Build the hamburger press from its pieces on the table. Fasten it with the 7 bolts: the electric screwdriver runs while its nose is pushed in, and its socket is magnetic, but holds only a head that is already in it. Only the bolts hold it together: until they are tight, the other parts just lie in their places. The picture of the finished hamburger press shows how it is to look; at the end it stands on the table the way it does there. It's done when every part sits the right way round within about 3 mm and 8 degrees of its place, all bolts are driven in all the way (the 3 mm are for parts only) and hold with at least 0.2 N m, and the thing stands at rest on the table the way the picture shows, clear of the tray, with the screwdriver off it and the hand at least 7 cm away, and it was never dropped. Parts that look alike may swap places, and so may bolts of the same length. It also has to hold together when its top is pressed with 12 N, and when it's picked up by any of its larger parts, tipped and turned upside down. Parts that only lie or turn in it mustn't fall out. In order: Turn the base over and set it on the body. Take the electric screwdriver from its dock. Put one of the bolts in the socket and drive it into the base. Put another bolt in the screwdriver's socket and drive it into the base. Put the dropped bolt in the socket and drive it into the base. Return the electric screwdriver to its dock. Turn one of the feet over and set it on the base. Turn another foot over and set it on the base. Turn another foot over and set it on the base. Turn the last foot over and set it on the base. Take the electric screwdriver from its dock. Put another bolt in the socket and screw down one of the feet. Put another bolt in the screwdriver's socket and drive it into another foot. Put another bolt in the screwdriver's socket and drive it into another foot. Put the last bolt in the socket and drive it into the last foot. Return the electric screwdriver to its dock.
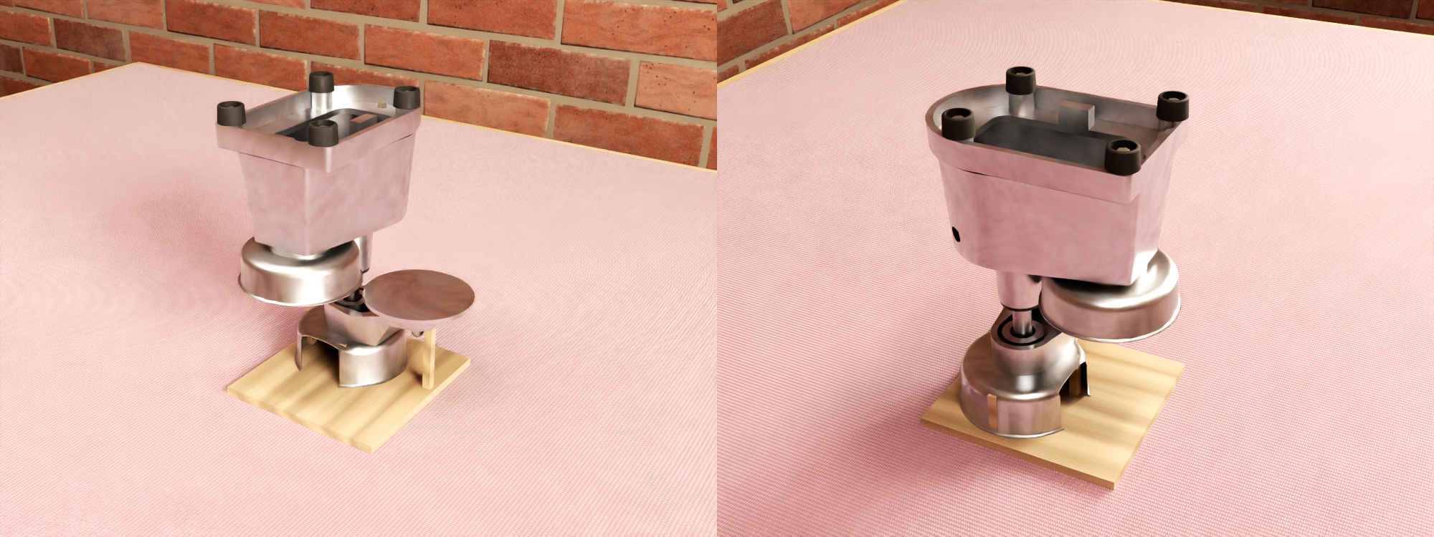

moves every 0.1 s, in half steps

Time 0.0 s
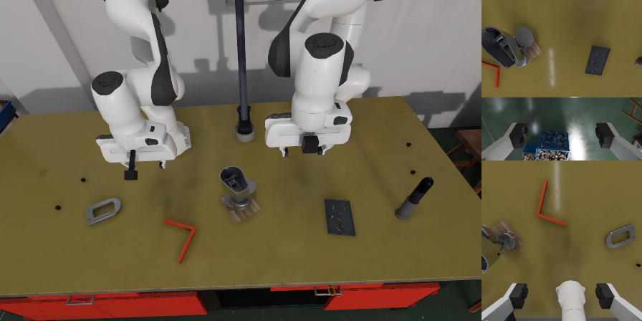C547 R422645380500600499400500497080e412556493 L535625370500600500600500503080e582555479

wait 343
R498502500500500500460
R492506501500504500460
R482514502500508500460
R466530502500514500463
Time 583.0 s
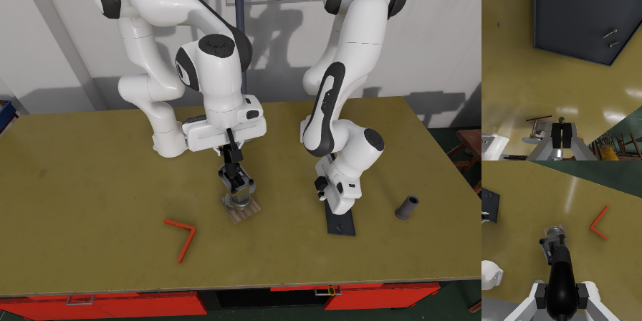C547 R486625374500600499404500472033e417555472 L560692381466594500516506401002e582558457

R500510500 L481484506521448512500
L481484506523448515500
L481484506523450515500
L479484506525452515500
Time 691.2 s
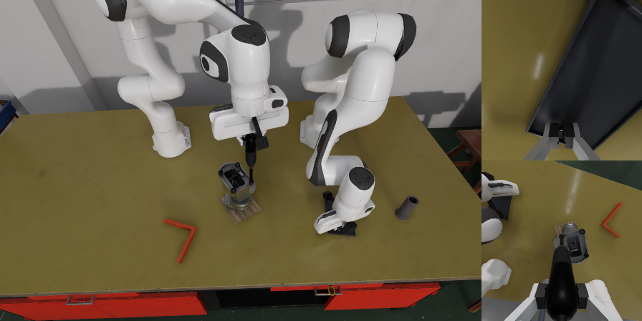C547 R501625383500600498404499472032e419556470 L578718364500600499594500535006e580574428

R500508500 L497500508
L497500512
L495500513
L495500511
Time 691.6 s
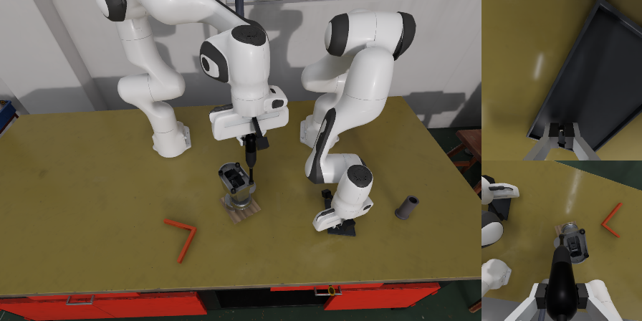C547 R501625383500600498404499472032e419556470 L577718367500600499594500535006e580574428

R500508500 L495500510500500500514
L497500506500500500504
hold
hold
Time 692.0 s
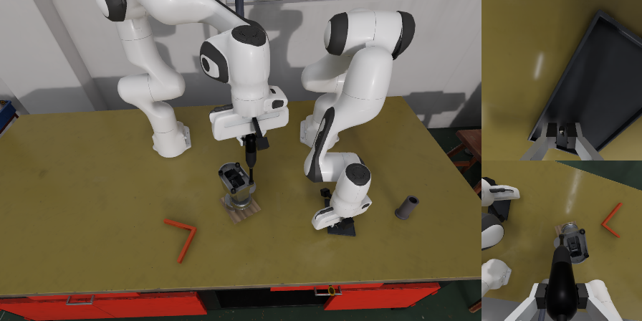C547 R501625383500600498404499472032e419556470 L576718368500600499594500535011e580573429

R498508500
hold
R500510500
L500500498
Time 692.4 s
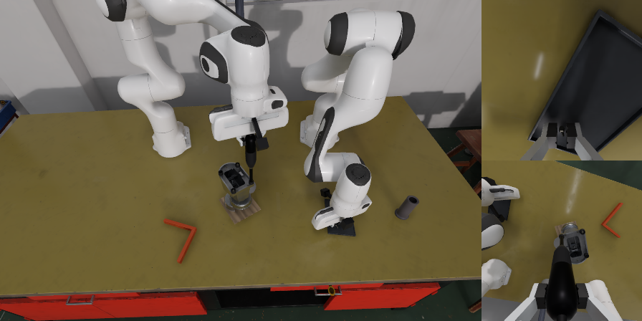C547 R500625382500600498404500472032e419556470 L576718368500600499594500535010e580573429

L503500494
L505502490
L507502489
L505502487
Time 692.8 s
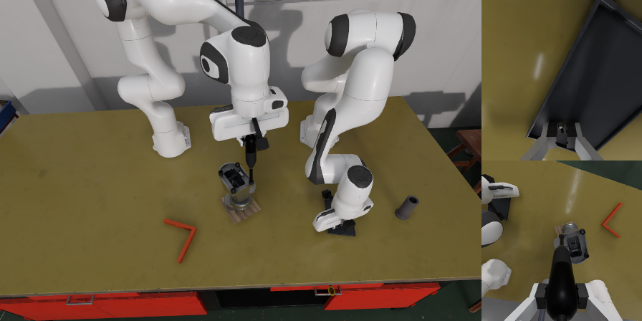C547 R501625382500600498404499472032e419556470 L577718366500600499594500535010e580574428

L505500489
L503502492
R500508500
hold
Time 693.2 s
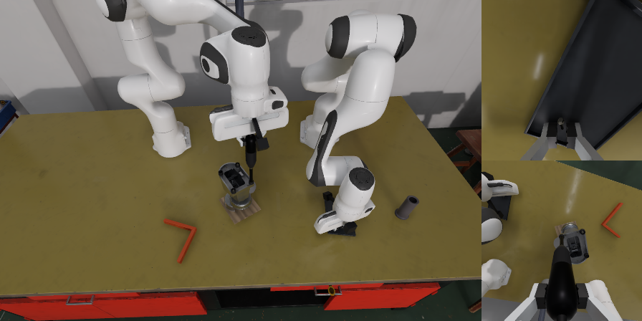C547 R501625382500600498404499472032e419556470 L578719364500600499594500535010e580575427

hold
R500508500
hold
hold
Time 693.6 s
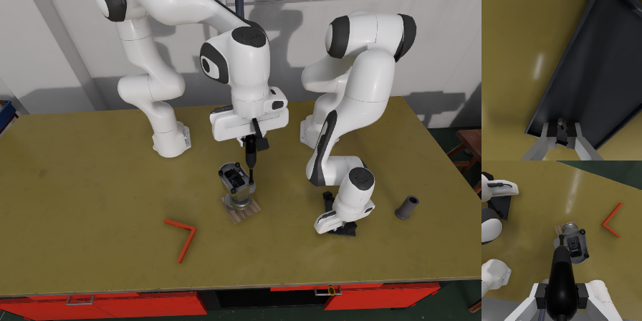C547 R501625382500600498404499472032e419556470 L578719364500600499594500535010e580575427

R500508500
hold
hold
hold
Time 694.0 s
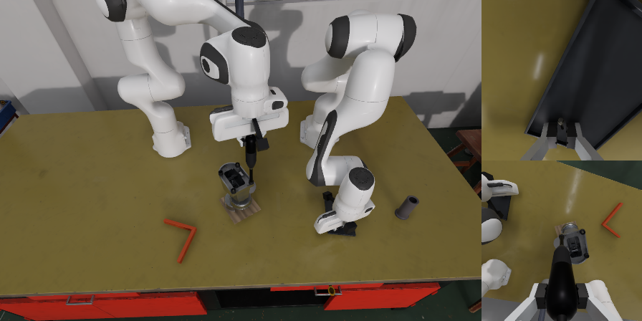C547 R501625382500600498404499472032e419556470 L578719364500600499594500535010e580575427

hold
R500508500
hold
hold
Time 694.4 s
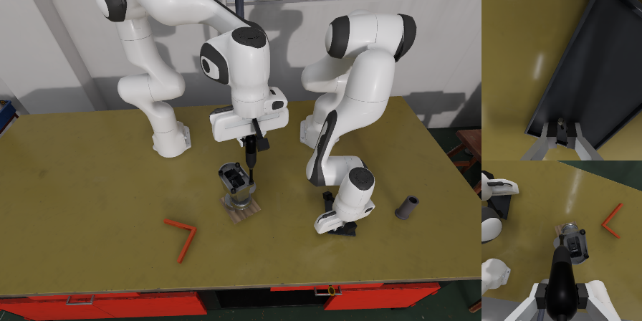C547 R501626382500600499404499471032e419556469 L578719364500600499594500535010e580575427

hold
hold
hold
R500508500
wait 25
L500500498
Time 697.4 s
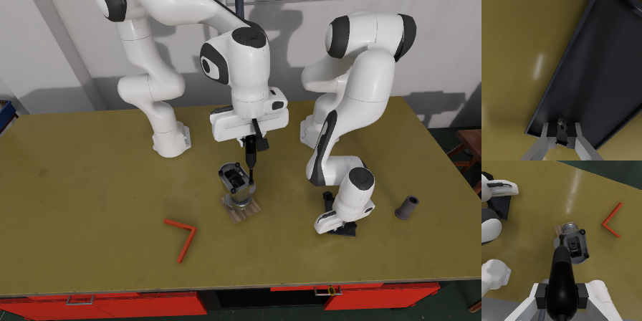C547 R501626382500600499404499472032e419556469 L578719364500600499594500535010e580575427

R500506500 L500500496
R500502500
R500498502
R500494502
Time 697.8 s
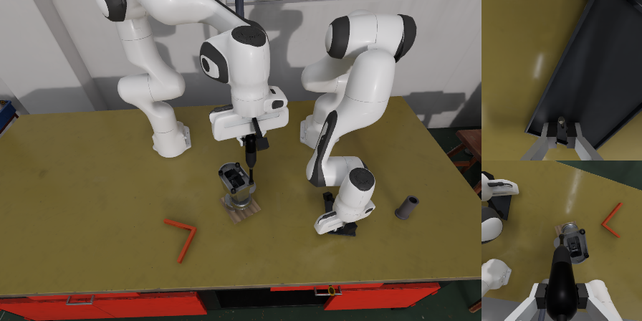C547 R501625383500600498404499472032e419556470 L578719364500600499594500535010e580575427

R500488502
R500480500
R500470500
R500470500
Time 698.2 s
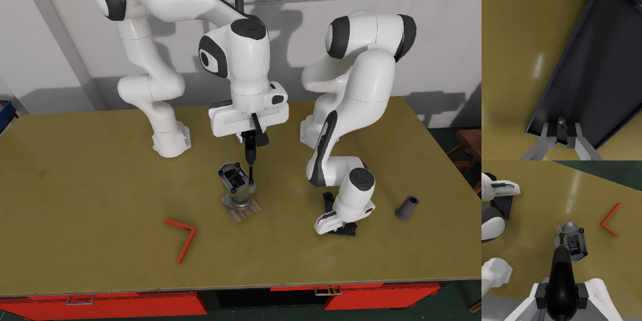C547 R500621383500600498404500472032e418556471 L578719364500600499594500535010e580575427

R500472500
R498476500
R500482498
hold
